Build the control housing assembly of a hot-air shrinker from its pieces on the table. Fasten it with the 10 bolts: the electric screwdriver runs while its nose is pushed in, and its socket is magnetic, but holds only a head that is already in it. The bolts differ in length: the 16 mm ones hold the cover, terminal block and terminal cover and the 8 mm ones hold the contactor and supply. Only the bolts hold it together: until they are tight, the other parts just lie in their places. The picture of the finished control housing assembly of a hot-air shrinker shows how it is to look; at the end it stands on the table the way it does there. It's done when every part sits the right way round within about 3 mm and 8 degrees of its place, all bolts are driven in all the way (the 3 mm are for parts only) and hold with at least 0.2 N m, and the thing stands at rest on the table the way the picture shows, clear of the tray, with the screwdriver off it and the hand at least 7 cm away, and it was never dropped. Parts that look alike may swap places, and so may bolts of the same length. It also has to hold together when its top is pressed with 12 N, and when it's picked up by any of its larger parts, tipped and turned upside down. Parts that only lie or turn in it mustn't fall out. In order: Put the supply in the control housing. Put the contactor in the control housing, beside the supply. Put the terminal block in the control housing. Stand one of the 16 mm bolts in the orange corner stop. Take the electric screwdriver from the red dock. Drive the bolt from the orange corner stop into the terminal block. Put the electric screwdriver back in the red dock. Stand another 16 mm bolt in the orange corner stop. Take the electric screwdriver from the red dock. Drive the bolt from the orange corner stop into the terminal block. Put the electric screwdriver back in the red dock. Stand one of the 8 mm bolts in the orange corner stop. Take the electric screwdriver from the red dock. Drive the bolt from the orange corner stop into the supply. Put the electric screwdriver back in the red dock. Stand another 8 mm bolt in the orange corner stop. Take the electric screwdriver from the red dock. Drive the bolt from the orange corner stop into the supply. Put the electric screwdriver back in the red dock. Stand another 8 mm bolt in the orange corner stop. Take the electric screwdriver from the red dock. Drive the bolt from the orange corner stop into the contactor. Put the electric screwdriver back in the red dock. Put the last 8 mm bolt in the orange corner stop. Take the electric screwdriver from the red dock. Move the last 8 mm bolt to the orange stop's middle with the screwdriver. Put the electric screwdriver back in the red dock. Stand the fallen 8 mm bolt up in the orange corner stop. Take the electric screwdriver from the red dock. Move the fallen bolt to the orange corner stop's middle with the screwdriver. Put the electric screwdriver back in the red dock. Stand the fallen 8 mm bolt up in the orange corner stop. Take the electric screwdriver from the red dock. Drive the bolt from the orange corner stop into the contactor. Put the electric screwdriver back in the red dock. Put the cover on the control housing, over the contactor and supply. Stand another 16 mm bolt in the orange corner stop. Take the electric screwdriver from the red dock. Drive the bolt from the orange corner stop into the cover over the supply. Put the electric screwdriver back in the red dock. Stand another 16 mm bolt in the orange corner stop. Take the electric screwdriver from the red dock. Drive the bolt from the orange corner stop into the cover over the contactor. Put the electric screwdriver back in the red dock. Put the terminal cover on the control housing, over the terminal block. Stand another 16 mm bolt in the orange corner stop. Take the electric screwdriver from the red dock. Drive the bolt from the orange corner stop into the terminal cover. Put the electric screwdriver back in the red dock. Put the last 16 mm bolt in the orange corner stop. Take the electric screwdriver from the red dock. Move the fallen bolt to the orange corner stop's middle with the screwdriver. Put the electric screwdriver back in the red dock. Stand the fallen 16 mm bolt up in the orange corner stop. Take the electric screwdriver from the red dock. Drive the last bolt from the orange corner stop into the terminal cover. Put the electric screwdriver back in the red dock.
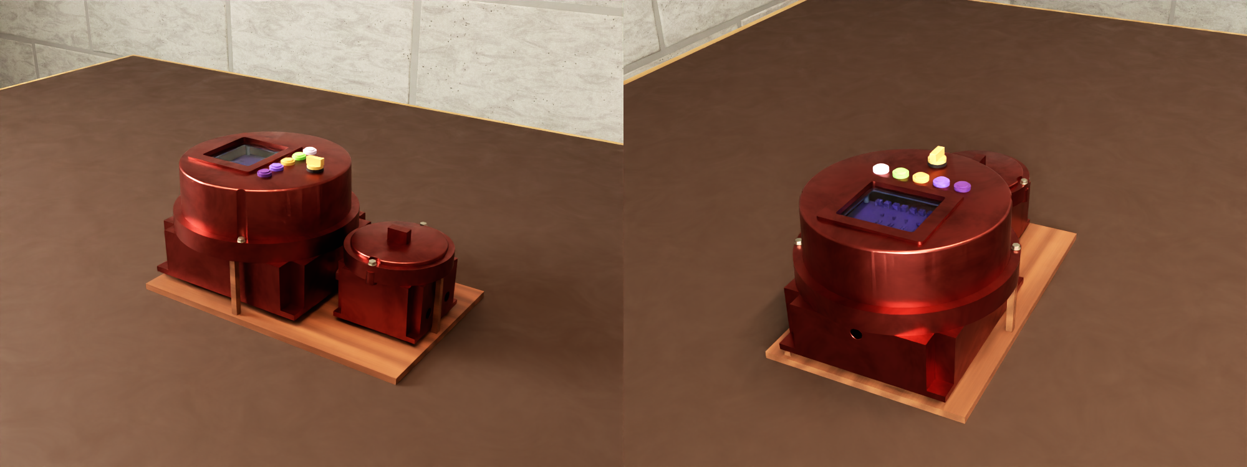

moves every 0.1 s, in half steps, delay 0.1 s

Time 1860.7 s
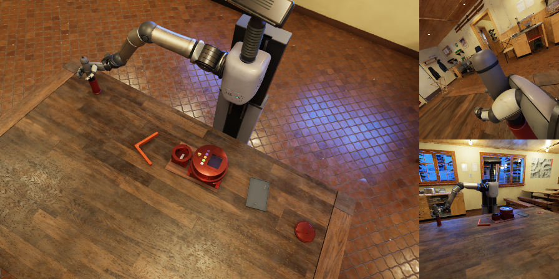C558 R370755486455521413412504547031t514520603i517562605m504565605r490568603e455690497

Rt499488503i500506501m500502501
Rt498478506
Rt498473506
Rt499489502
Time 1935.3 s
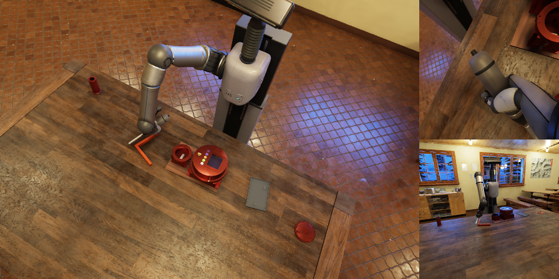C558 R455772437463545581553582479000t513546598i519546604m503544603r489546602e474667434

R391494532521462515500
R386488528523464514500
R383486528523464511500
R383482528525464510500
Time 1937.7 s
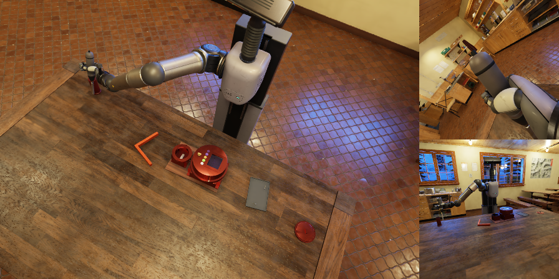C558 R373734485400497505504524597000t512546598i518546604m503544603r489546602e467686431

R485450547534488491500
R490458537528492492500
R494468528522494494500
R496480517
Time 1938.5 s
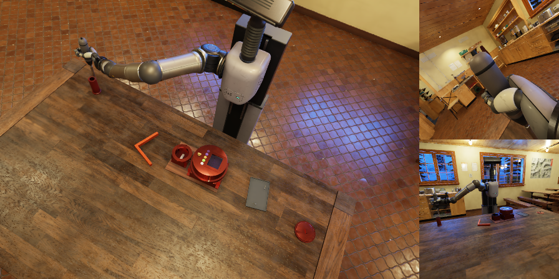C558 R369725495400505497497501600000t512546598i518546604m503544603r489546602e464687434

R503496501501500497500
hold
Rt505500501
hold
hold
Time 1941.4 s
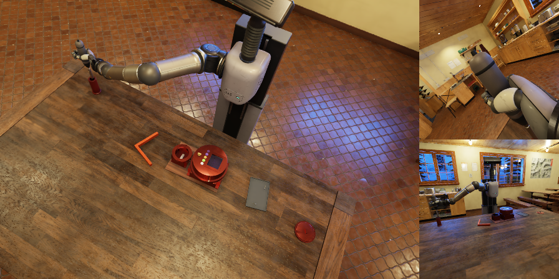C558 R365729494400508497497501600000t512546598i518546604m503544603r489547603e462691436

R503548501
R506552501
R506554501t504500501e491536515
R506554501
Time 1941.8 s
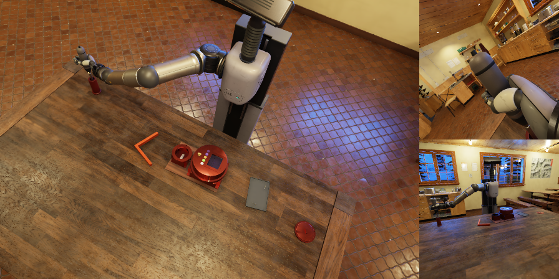C558 R364738494400508497497501600000t512546598i518546604m503544603r489547603e461697438

R504546500
R503532501
R504518500
hold
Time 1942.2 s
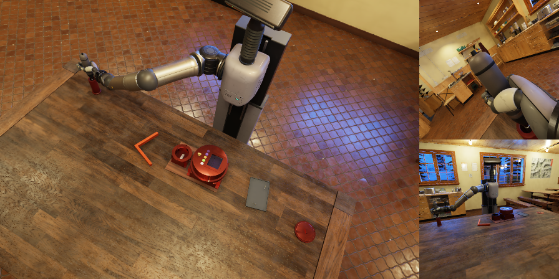C558 R364748495400508497497501600000t512546598i518546604m503544603r489547603e459703440

hold
hold
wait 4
R502498499
R501502497
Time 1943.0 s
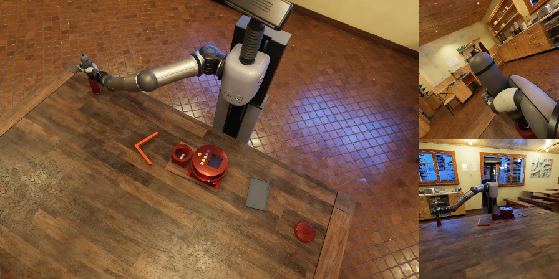C558 R364749494400508497497501600000t512546598i518546604m503544603r489547603e459704440

R501506497
R502508499
R502508499
R503508501
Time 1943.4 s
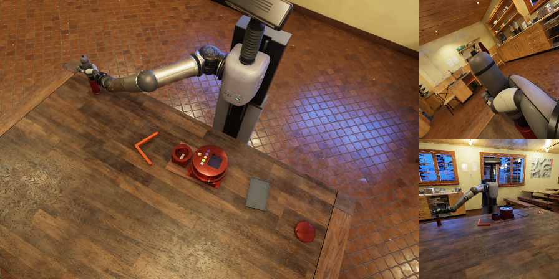C558 R364751494400508497497501600000t512546598i518546604m503544603r489547603e459705440

R502508499
R502508499
R502508499
R502508499
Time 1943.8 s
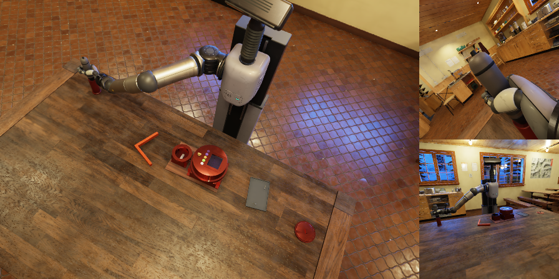C558 R364753494400508497497501600000t512546598i518546604m503544603r489547603e459707441

R502506499
R502496499
hold
hold
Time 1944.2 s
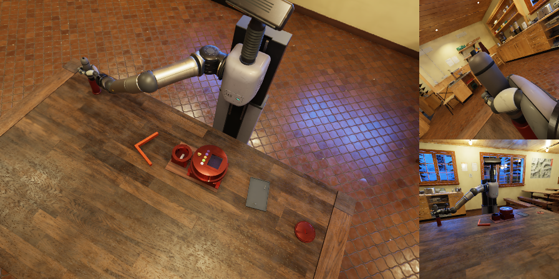C558 R364753494400509497497501600000t512546598i518546604m503544603r489547603e459707441

hold
hold
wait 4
R502498499498500501500t502500500i500497499m500501500
Rt500499500i500501500m500501500r500501500
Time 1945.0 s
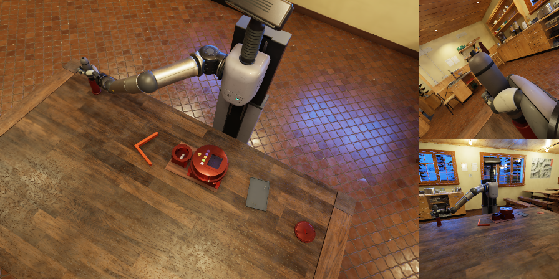C558 R364753494400508497497501600000t512546598i518546604m503544603r489547603e459707441

Rt500498500i500502500m500502500r500502500
Rt500496501i500503500m500504500r500503500
Rt500495502i500504501m500505501r500504500
Rt500484505i500510501m500509502r500512500
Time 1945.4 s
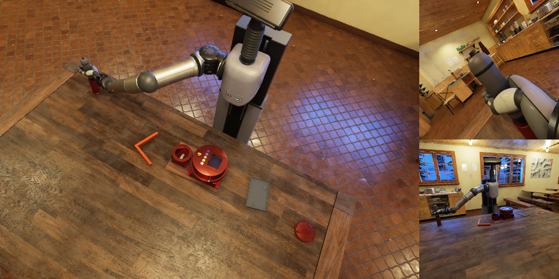C558 R364753494400508497497502600000t512546597i519548603m503545602r489550603e459707441

Rt500476507i500512501m500510502r500512500
Rt500474506i499511501m500509502r501507499
Rt500487503i499504500r501501499
Rt500496501i499498500r500498500
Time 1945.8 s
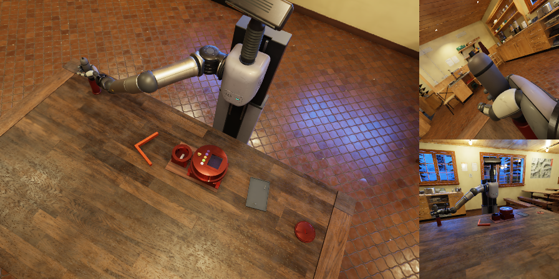C558 R364753494400508497497502600024t513522604i518561605m503555604r489560602e459707441

Rt500493500i500504500m500510500r500506500
Rt500491500i500508500m500511500r500509500
Rt500491500
hold
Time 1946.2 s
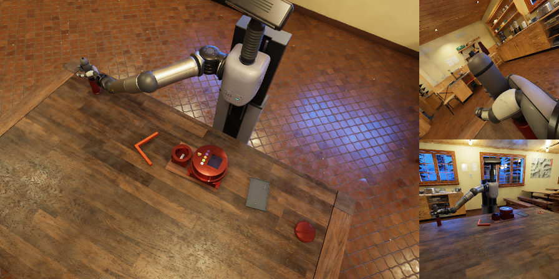C558 R364753494400508497497502600039t513514604i518566605m503565605r490566602e459707441

hold
Ri500499500
Rt500492500i500508500m500508500r500508500
Rt500487500i500513500m500513500r500513500
hold
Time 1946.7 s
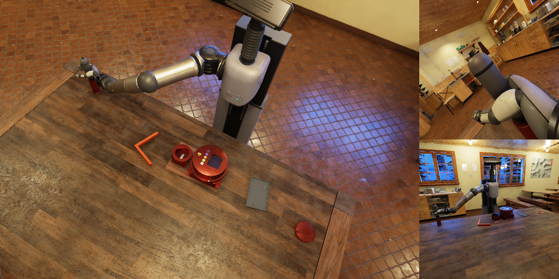C558 R364753494400508497497502600052t512507604i518572605m503572605r490572602e459707441

Ri500506500
Rm500502500
hold
R512496500
R526496500
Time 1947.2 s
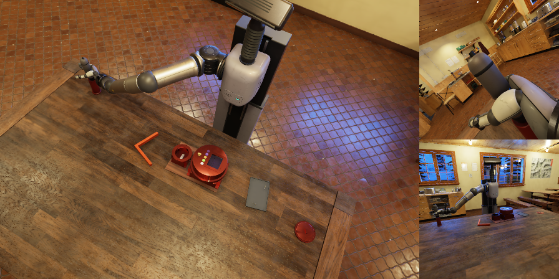C558 R364753494400508497497502600070t512498604i518581605m503581605r490581602e459707441

R548496501
R570498503
R586496506
R592496504e526478463
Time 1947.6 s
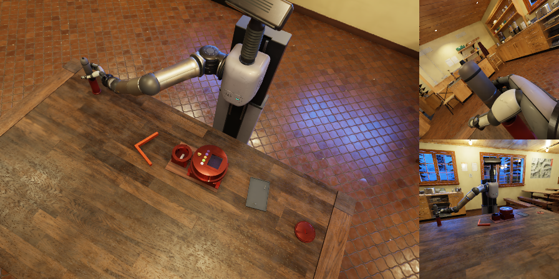C558 R373753494400508497497502600070t512498604i518581605m503581605r490581602e461706437

R583496505
R564498505
R541500505
hold
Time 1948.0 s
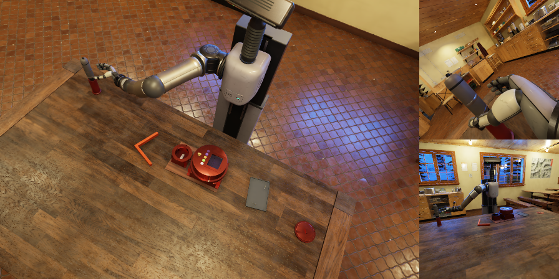C558 R386753495400508497497502600070t512498604i518581605m503581605r490581602e466702430

R507498500
hold
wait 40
R502496499
R502486499
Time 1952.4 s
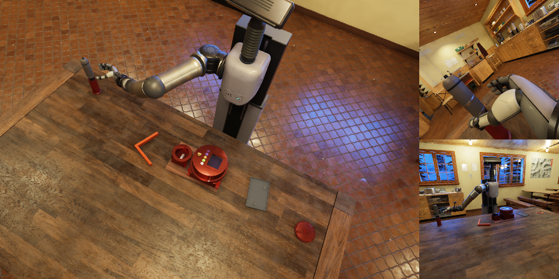C558 R388753495400508497497502600070t512498604i518581605m503581605r490581602e466702430

R502468499
R502444499
R502420499
R503398498
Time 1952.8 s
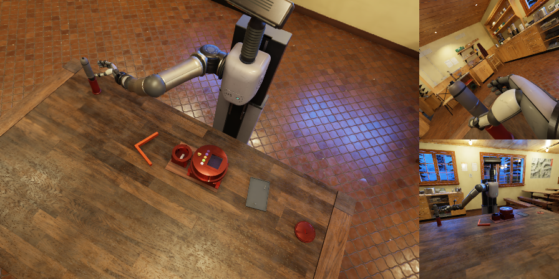C558 R388746495400508497497502600070t512498604i518581605m503581605r490581602e467699429

R504384500e524414492
R504386500
R503398501
R503424501
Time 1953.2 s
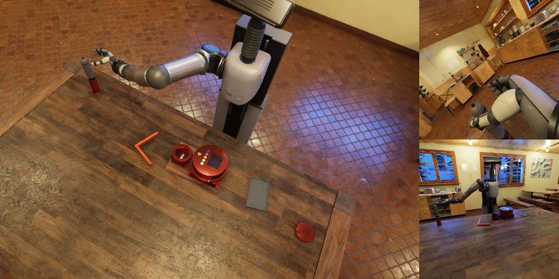C558 R388727494400508497497502600070t512498604i518581605m503581605r490581602e471684427

R501444502
R501468502
hold
hold
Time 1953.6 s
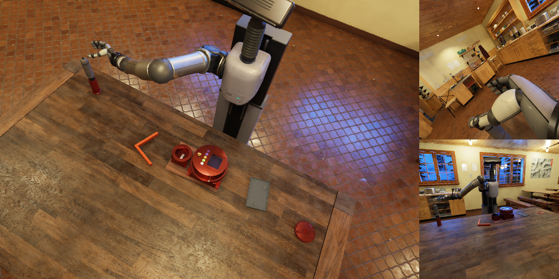C558 R388718495400508497497502600070t512498604i518581605m503581605r490581602e474677427

hold
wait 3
B500503504
B501510514
B503519526
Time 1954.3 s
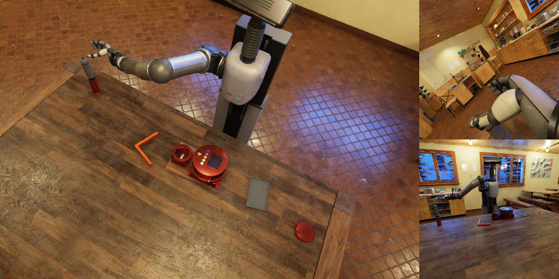C558 R388718494400508496497502600070t512498604i518581605m503581605r490581602e475677426

B504527538
B505535549
B505542558
B505547565
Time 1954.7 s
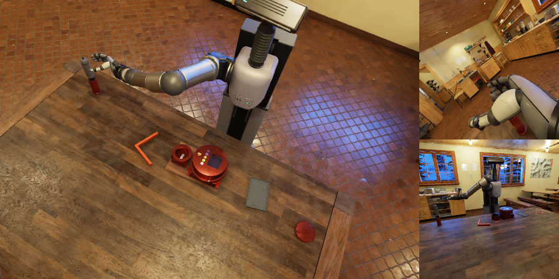C558 R396718468401508486486502599070t512498604i518581605m503581605r490581602e490676410

B505551571
B505553576
B505554577
B505554576
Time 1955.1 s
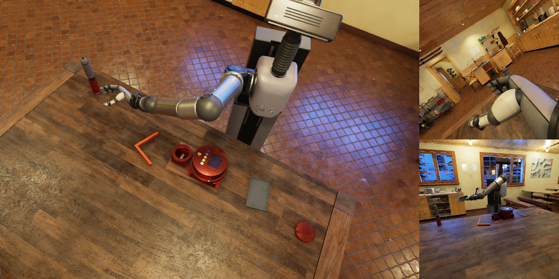C558 R419718421407508465465502594070t512498604i518581605m503581605r490581602e523677385

B505553573
B505549569
B504544562
B504537553
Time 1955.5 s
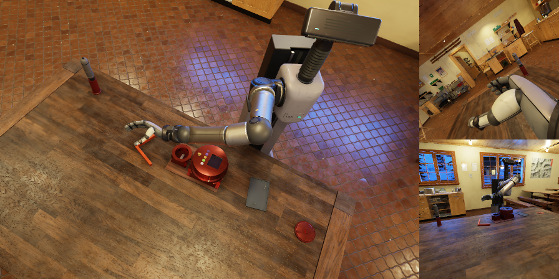C558 R453718378417508445445502584070t512498604i518581605m503581605r490581602e562677366

B504530542
B503522531
B502514520
hold
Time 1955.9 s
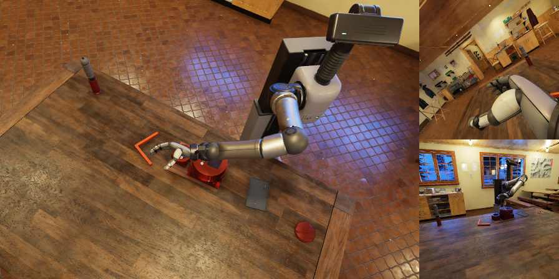C558 R478718357425508435435502576070t512498604i518581605m503581605r490581602e588677359

hold
hold
hold
hold
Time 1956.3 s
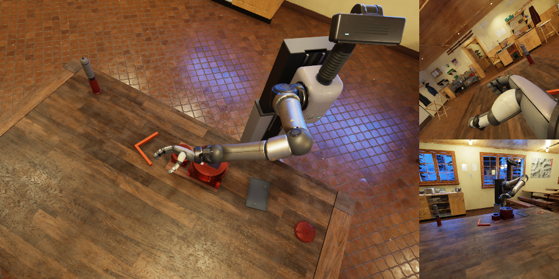C558 R480718355426508434434502575070t512498604i518581605m503581605r490581602e590677359

hold
hold
hold
hold
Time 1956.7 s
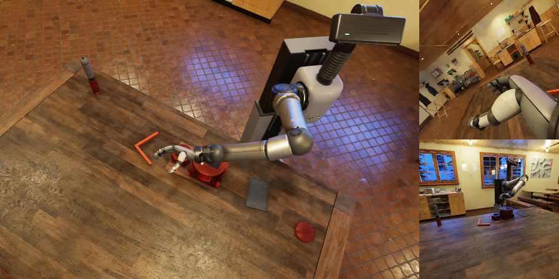C558 R480718355426508434434502575070t512498604i518581605m503581605r490581602e590677359

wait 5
Ri499501500m500498500
Rt500498500i498503500m500484497r500490500
Rt500494500i496506500m501467484r500470492
Rt500493499i496506499m502461465r501457472
Rt500494499i497505499m502473462r502464459
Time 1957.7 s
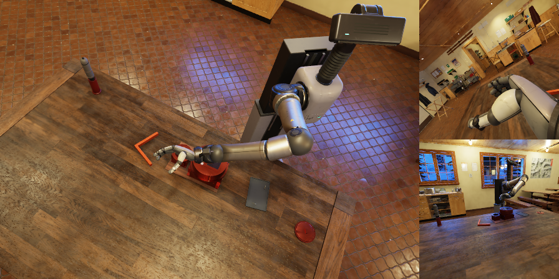C558 R480718355426508434434502575066t512495604i516584605m503564601r490569601e590677359

Rr502482463
hold
hold
Rr500500497
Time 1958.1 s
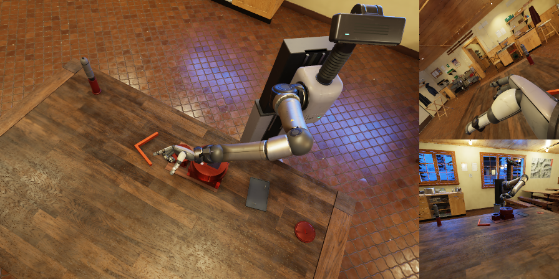C558 R480718355426508434434502575060t512489603i513588604m505537564r492534558e590677359

hold
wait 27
R502498499
R508504486494496499500
R520512460489492497500e504494502
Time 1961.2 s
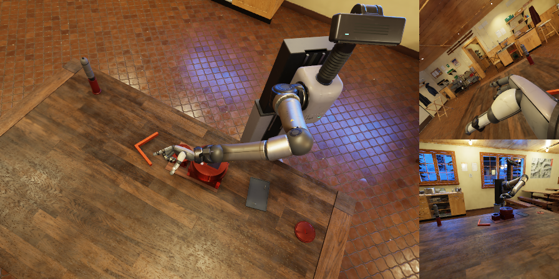C558 R480718355426508434434502575060t512489603i513588604m505537563r492534555e590677359

R538520425478486495500e508488505
R561528389469480491500e513484506
R587530359457476487500e519480507
R615524337448472481500e522474510
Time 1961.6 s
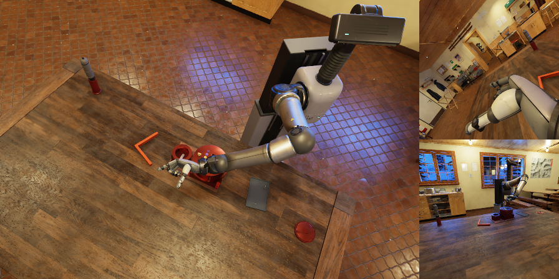C558 R488722340432500426427515567060t512489603i513588604m505537563r492534555e592675359

R645512323440472476500e525470513
R673496320434474470500e527466516
R699478327428476464500e529464520
R718458343429480457500e532462520
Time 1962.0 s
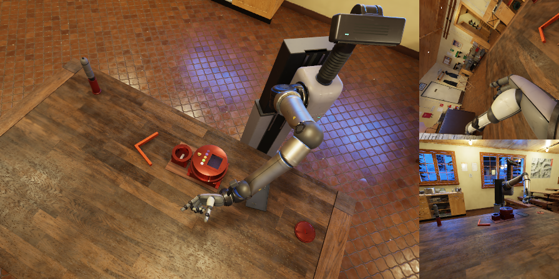C558 R513723307443479420423547543060t512489603i513588604m505537563r492534555e596670361

R730440367433484452500e534460524
R735424394438488446500e533460527
R730416423445490445500e532462529
R715412449454492444500e531464530
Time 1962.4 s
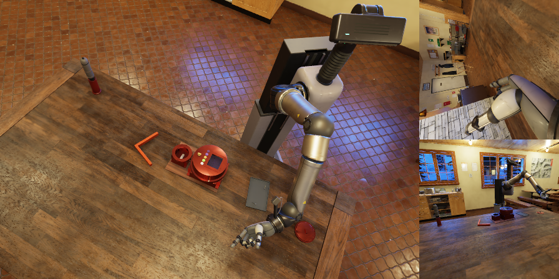C558 R554713283441464428440579509060t512489603i513588604m505537563r492534555e602663365

R694414471464494445500e527468528
R671420488472494451500
R642432501481494458500e518476524
R609448508487494468500
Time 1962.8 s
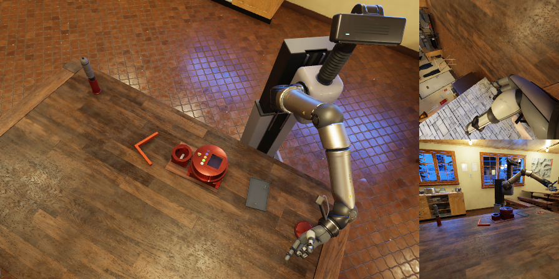C558 R587698277432468433468594488060t512489603i513588604m505537563r492534555e608658370

R571464508491496477500
R536480506495498489500
hold
hold
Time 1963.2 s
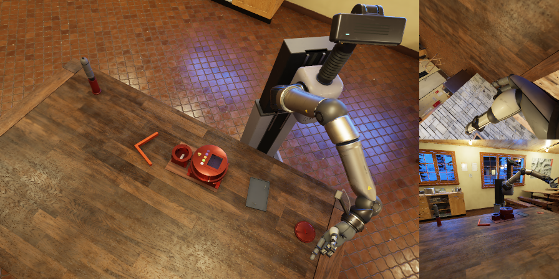C558 R599692278430474434481597482060t512489603i513588604m505537563r492534555e610655373

hold
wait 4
R502516503504500495500
R504566507515500479500
R509642518534502456500e461528468
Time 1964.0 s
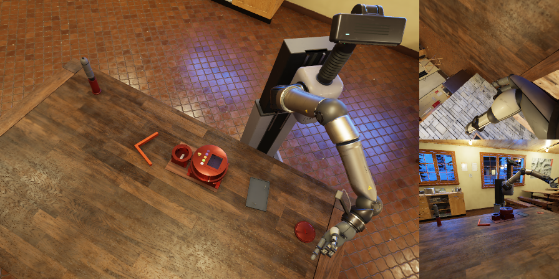C558 R599693278430475433481597483060t512489603i513588604m505537563r492534555e610655373

R520714539552508428500
R542758568566514405500
R571764599573524386500
R596738624573534375500
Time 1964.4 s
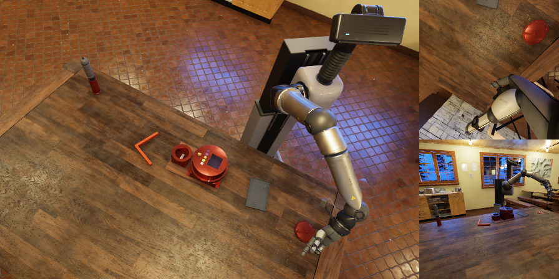C558 R601721282426511434512599504060t512489603i513588604m505537563r492534555e601662366

R610686627569546372500
R606626613562554379500
R589570583551558393500
R564532554541554414500
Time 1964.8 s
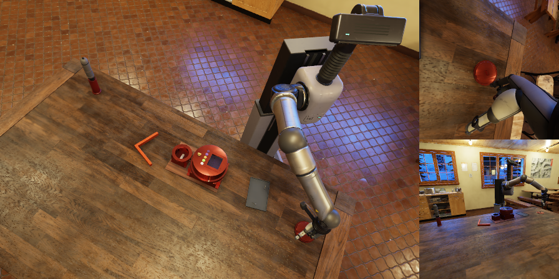C558 R622767306459588474584547526060t512489603i513588604m505537563r492534555e583679359

R541510529529544437500
R523500514516528462500
R510498505507514481500
hold
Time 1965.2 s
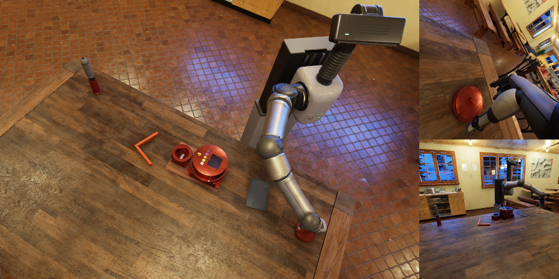C558 R632771313497600499600503505060t512489603i513588604m505537563r492534555e570690360

hold
hold
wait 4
R501504502t500506502i499494501
R501516502t500510499i499488494
